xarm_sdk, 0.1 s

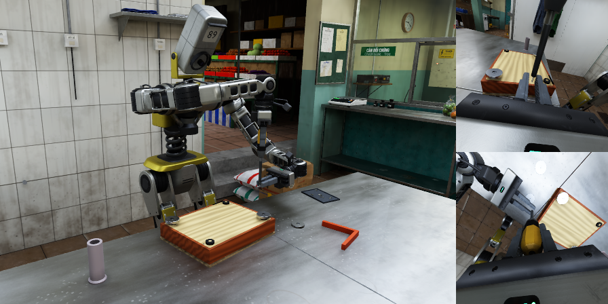R 431 33 297, 0 0 -100, 71 -70 0, 31. L 432 41 135, -12 -99 -11, -99 12 -1, 14. Base. Camera 1262 -963 587, -69 68 -25, 70 71 2
right.set_servo_cartesian([430.7, 33.2, 296.7, 180.0, 0.1, 45.2])
right.set_gripper_position(238)
left.set_servo_cartesian([432.2, 41.3, 134.9, -176.4, -83.5, -100.5])
left.set_gripper_position(105)
base.move(0.0, 0.0, 0.0)

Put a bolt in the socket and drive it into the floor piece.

right.set_servo_cartesian([430.5, 33.1, 298.0, 179.9, 0.1, 45.2])
right.set_gripper_position(0)
left.set_servo_cartesian([431.6, 41.5, 133.9, -177.4, -83.5, -99.6])
